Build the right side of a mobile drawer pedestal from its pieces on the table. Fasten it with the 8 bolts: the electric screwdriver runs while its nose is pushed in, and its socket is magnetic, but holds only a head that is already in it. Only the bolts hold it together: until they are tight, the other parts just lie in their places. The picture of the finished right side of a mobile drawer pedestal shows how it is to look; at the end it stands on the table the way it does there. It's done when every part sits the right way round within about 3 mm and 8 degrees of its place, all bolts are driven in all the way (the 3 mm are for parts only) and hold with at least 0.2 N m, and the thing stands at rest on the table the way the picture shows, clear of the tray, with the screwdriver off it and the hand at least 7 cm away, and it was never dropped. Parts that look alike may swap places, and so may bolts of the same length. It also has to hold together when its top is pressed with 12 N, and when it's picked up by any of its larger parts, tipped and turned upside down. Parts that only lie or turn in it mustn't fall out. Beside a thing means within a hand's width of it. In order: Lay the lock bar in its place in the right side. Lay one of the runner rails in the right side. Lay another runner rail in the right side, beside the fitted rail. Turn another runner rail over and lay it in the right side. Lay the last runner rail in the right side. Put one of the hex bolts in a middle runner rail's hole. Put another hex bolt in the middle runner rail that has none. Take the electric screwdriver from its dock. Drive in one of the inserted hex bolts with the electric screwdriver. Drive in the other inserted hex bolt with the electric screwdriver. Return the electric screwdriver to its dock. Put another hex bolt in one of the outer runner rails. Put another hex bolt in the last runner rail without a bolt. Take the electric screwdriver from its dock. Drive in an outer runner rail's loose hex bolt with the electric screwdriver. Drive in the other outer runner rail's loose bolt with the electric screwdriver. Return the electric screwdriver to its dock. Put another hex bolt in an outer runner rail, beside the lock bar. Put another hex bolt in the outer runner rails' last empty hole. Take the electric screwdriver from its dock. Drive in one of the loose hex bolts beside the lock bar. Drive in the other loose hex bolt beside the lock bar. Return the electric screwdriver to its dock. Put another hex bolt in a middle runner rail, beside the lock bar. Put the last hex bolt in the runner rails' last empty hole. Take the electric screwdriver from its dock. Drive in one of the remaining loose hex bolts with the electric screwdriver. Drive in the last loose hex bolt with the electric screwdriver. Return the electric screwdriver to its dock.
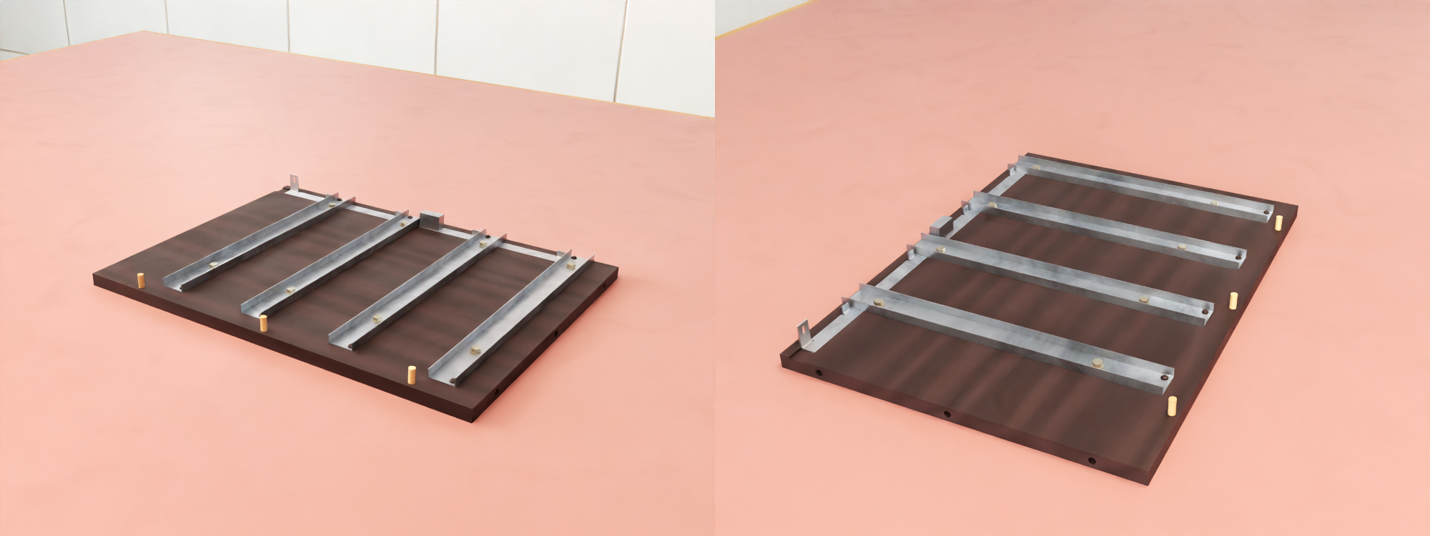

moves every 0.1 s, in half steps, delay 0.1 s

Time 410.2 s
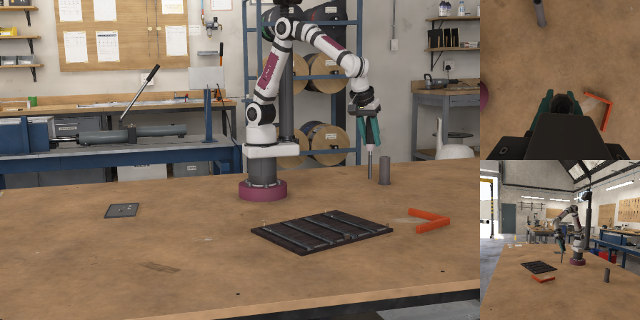C511 R597566636526592530576500435027

R442516444500518500500
R440518448500518500500
R440520450500518500500
R439522452500518500500
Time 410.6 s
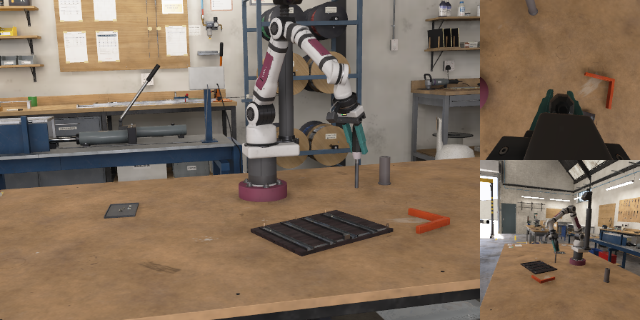C511 R585570624531591527566500425027

R438524454502518501500
R439524458503516499500
R443524464501514498500
R458526474500510500500
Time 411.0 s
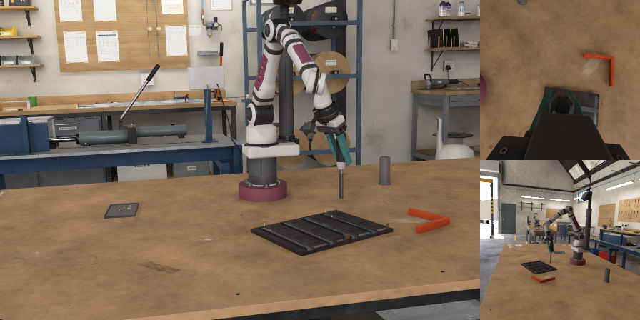C511 R572575613536590524556500417027

R480528486499506502500
R493520495
hold
hold
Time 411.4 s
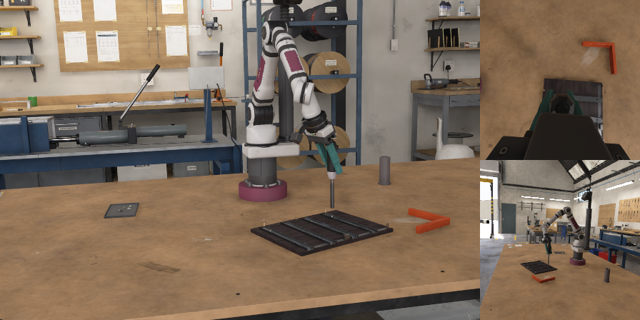C511 R566580610537590522551500414027

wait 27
R500500500
R500504500
R500508500
R500512500500498500500
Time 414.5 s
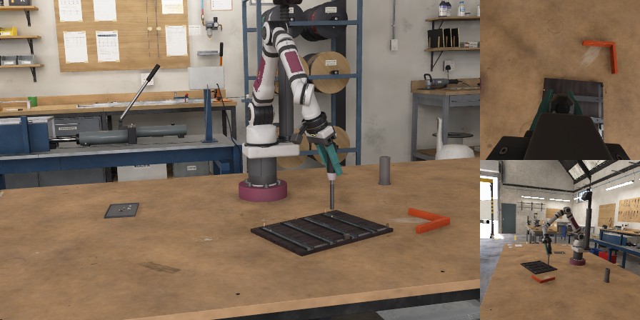C511 R566581610537590522551500414027

R500514500
R500512500502498501500
R499508502
R499506502500498500500
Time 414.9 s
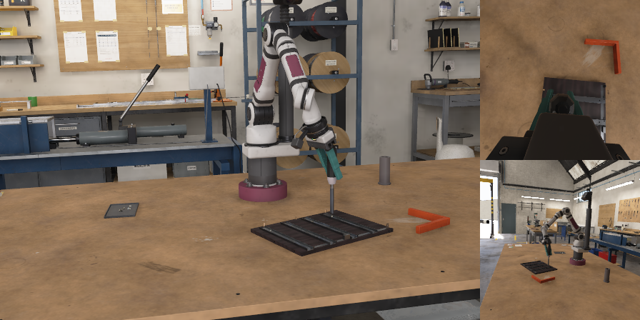C511 R566584610536590524553501415027

R500504500
hold
hold
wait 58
R500500500500502500500
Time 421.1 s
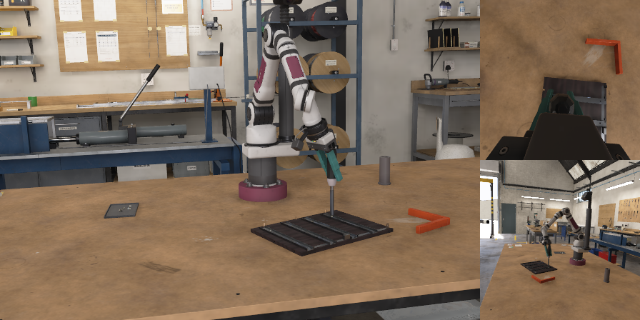C511 R566585610536590524553501415027

R500500500500508500500
hold
hold
hold
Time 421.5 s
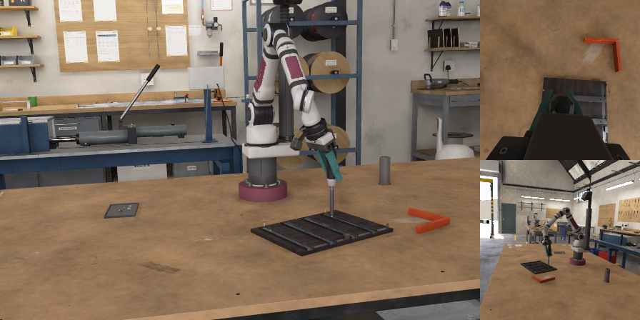C511 R566585610537590522550501414027

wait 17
R500500500
R500502500
R500504500
R500504500
R500502500
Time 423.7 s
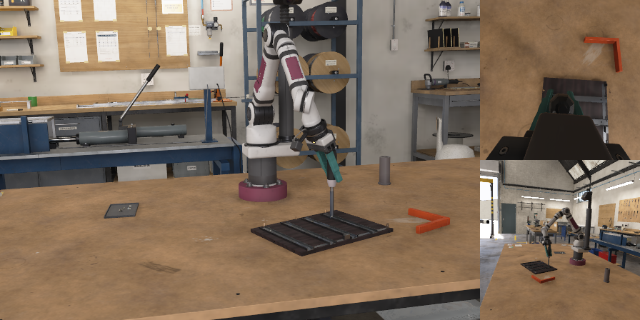C511 R566586610537590522550501414027

R500504500
hold
R500506500
hold
hold
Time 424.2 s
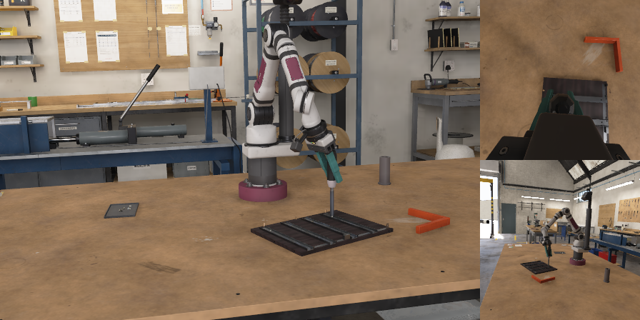C511 R566586610537590523550501414027

hold
R498506499
hold
hold
